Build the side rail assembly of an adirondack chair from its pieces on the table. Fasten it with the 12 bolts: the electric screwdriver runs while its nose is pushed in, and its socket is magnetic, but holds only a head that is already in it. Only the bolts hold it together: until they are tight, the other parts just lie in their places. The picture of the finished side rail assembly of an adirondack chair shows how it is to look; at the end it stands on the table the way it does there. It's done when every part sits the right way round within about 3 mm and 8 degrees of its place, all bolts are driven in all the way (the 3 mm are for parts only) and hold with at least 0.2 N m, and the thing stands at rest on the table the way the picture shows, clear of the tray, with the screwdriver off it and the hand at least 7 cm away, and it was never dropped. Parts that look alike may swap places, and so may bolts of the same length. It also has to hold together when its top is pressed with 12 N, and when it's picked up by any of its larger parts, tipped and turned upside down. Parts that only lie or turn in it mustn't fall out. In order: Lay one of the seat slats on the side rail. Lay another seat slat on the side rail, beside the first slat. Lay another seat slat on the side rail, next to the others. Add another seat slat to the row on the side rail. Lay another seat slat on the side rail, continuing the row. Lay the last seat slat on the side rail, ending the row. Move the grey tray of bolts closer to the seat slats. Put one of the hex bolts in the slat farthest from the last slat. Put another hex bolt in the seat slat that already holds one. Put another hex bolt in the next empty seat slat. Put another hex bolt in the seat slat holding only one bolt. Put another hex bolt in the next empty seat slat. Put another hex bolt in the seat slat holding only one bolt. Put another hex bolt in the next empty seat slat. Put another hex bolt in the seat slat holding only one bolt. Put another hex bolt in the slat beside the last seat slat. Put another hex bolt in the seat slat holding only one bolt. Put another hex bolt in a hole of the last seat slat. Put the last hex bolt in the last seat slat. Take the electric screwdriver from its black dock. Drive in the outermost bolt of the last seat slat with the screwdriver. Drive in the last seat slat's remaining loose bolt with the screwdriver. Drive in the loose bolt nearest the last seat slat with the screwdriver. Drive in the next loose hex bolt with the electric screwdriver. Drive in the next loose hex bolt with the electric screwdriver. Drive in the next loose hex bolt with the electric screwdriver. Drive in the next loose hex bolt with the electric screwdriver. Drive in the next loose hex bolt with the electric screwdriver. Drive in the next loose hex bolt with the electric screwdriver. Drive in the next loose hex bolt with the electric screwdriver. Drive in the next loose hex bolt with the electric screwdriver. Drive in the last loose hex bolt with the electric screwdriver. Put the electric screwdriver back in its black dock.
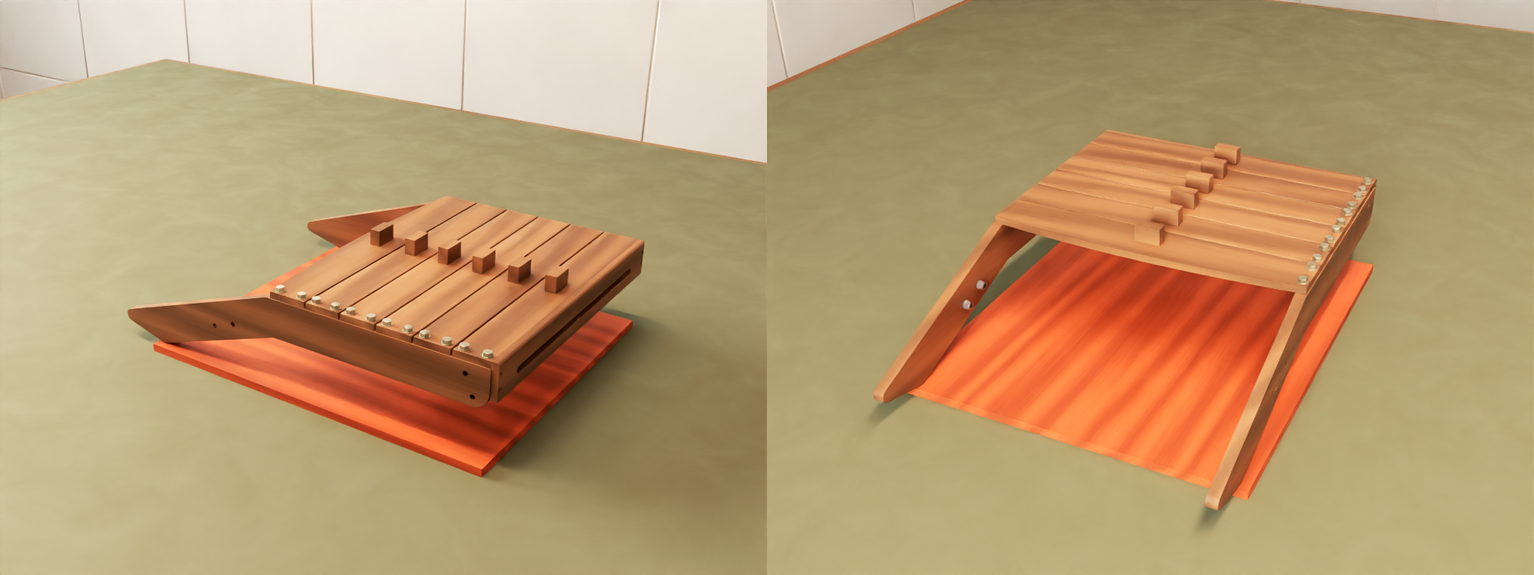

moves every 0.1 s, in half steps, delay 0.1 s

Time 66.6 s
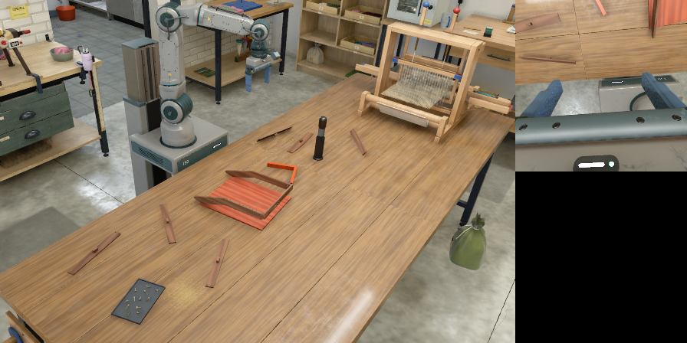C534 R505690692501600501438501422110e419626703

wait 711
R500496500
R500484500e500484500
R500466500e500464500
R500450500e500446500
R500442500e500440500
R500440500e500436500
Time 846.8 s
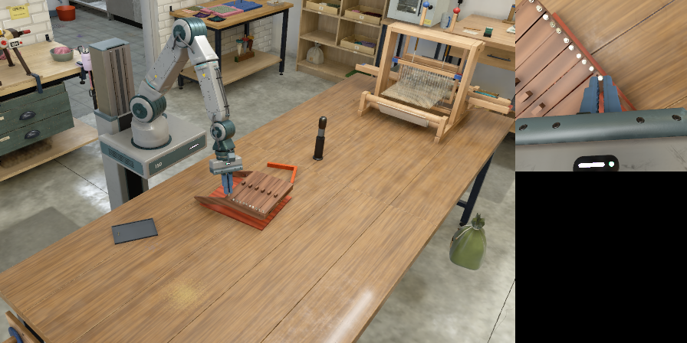C534 R482751589512594469409498458006e446623645

R500518498
hold
hold
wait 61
R498502500
R498504500
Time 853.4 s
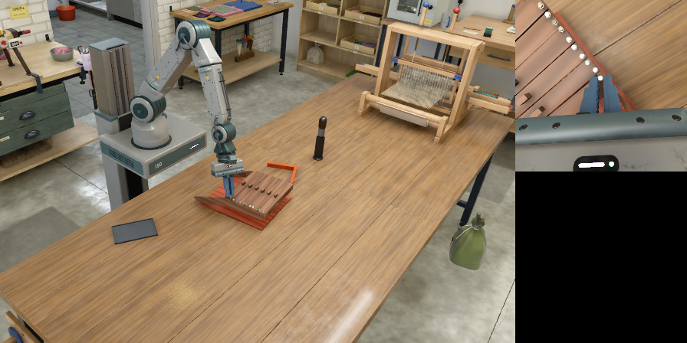C534 R482754589512594469409498458006e448624644

R500506500
R500506500
R500506500
hold
hold
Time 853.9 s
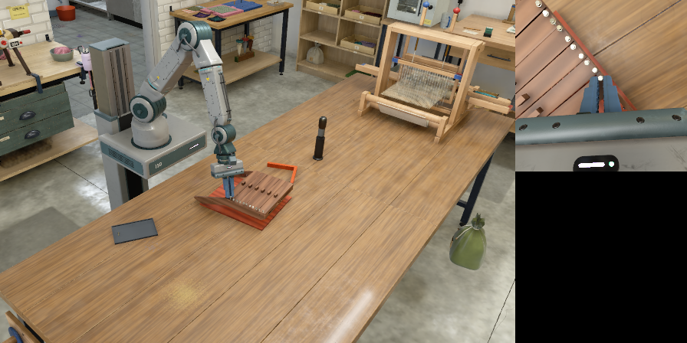C534 R482755589512594469409498458006e449625644

hold
hold
hold
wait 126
R500502500
R502504502500500500514
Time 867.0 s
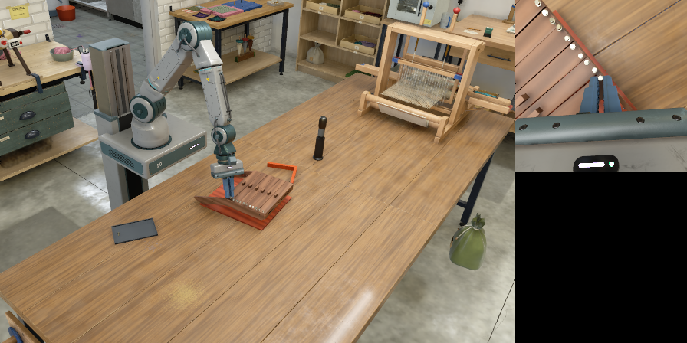C534 R482755589512594469409498458006e449625644

R502504502500500500505
hold
R500494500
R498488502
R498484504502506500500
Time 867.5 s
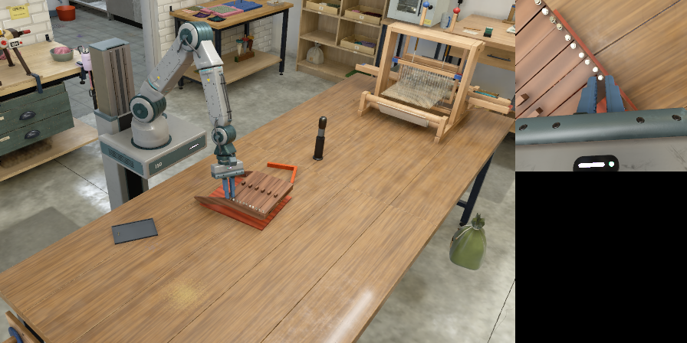C534 R482755589512594469409498458011e449625644

R495486506506512503500
R492486503508520503500
R484484502510526503511
R472480497512532503500
R463480492514534503500
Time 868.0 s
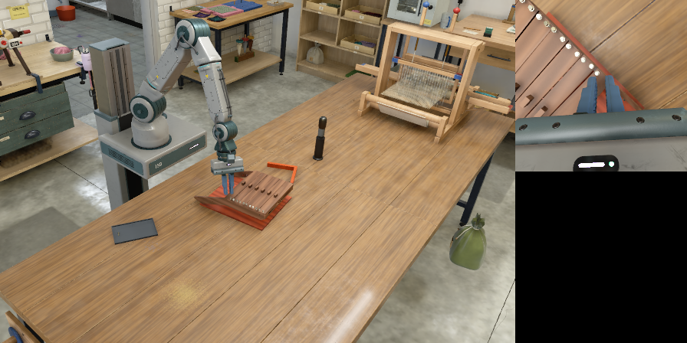C534 R480751590506596473404498472022e446622645

R455482489516536504500
R453484489516536502500
R453484489516538500500
R451484487516538500500
R455486487516536500500
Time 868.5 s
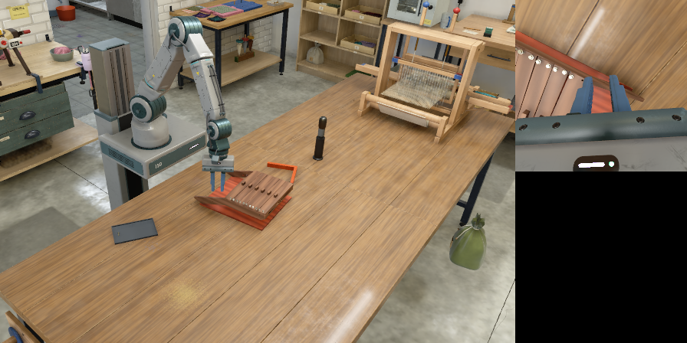C534 R470747588498599484400499500022e440620641

R457488488516536498500
R459492490514536497500
R459494490515538495500
R463496490515536495500
R465498490515536493500
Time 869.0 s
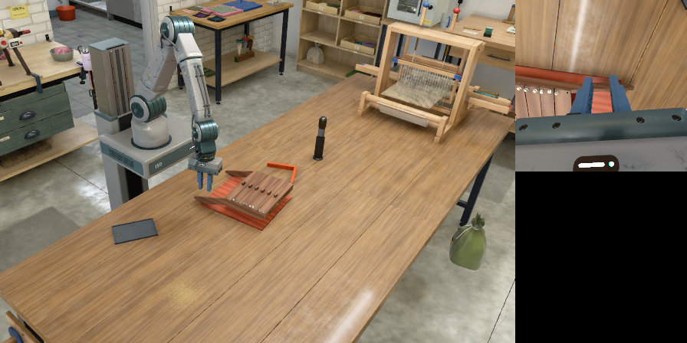C534 R458744585498600500406499535022e434619635

R465500490513536493500
R465500490513538491500
R467500491513536491500
R467500489513536491500
R467500489511536489500
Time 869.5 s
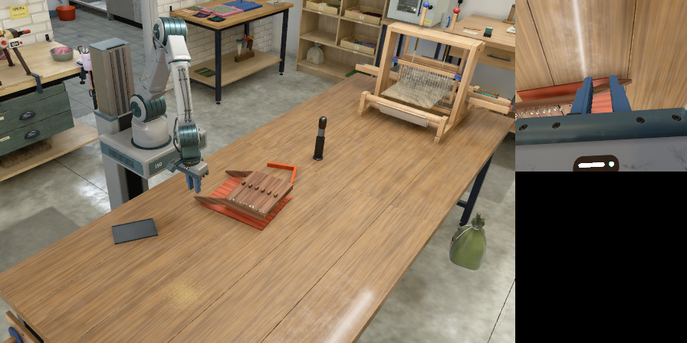C534 R450744582506599510420499560022e430619630

R467500489511536489500
R467498489509536489500
R469498489509538487500
R469498489509538487500
R467498487507536487500
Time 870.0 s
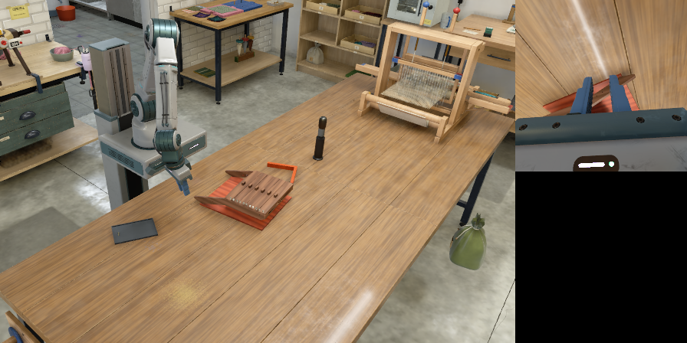C534 R441744579522596515446499584022e422620625

R467500485505536486500
R467500485506536484500
R467500485506536484500
R467498485504536484500
R467498485503536486500
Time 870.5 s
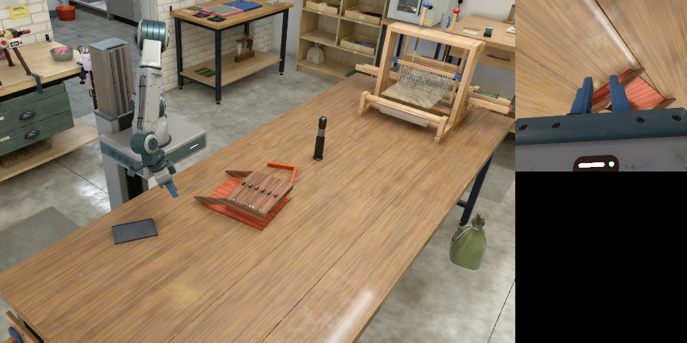C534 R433744575538592511475499597022e415620621

R466498482501536486500
R466500482502536484500
R464498480500538484500
R464496480500538484500
R466496478497536486500
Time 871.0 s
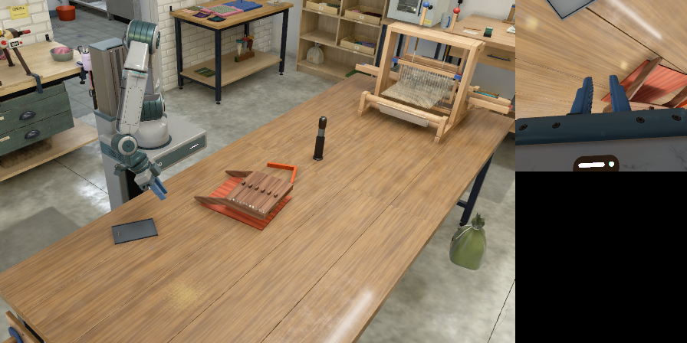C534 R424743571551586497507499600022e408620618

R466498478495536485500
R464498476495536485500
R464496476495536485500
R464496476493536485500
R464502478493538485500
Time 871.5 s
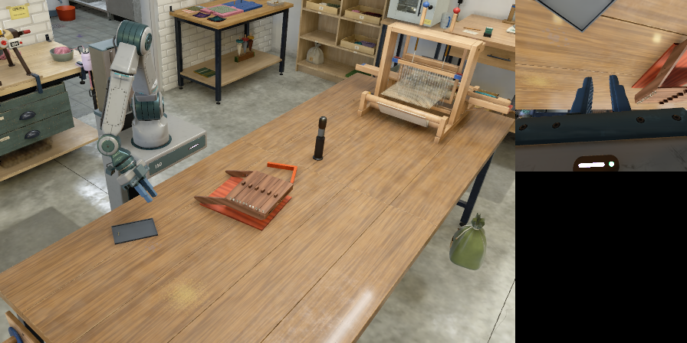C534 R416743566558579479534499594022e402620616

R462506478491538487500
R462514478491536487500
R462520480491536487500
R462528482491536487500
R462534482489538489500e474534455
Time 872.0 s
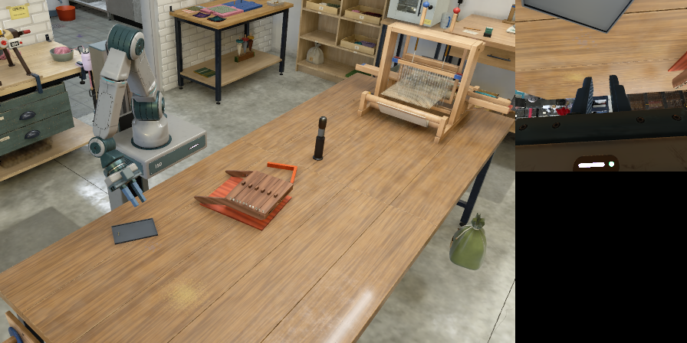C534 R406746560556569454565499576022e396625609

R461538484487538491500
R459540484487536491500
R459540486487536493500
R459540484487536493500
R461538488486534495500
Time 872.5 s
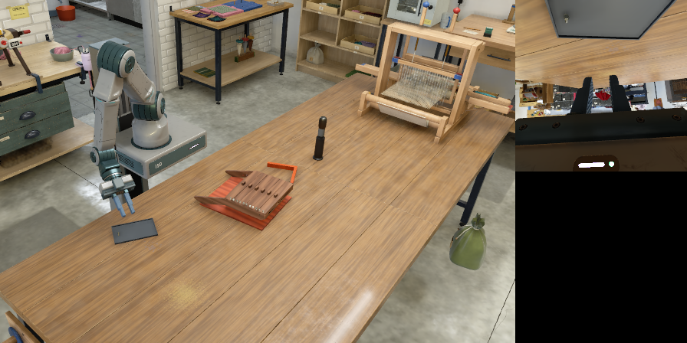C534 R396755556542558431585500552022e390637596

R463538490488532495500
R466538497490526495500
R472538503492522497500
R479534512494514499500
R488530517496506500500
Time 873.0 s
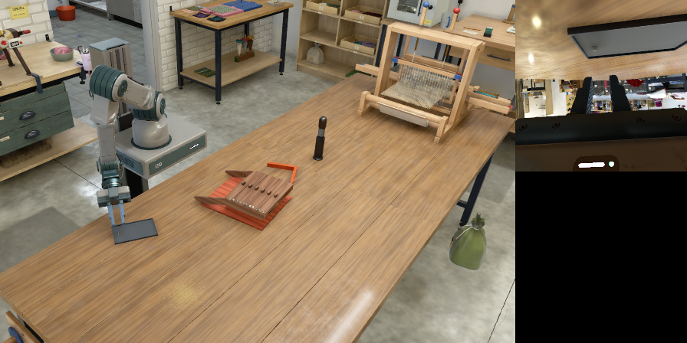C534 R388764554528551419595500532022e386649587

R495518514
R497508506
hold
hold
hold
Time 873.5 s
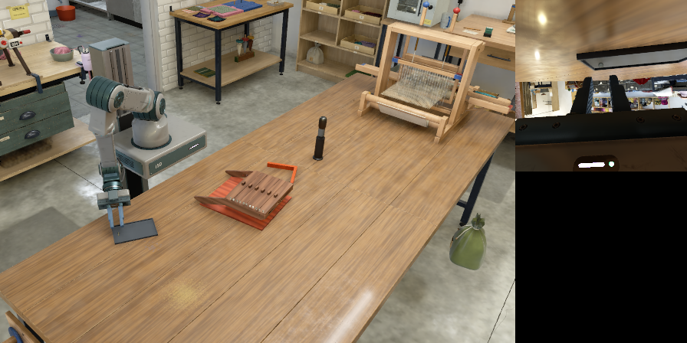C534 R387768557526549417596500529022e384655583

hold
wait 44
R500500500500500500490
R502508498500502500500
R502516496500506500500
R505520494500506500500
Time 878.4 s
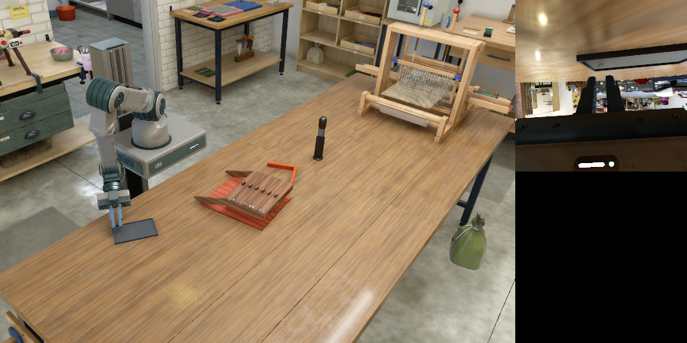C534 R387769557525550417596500529012e384656583

R503518492500506500500
R503516494
R502512496
hold
hold
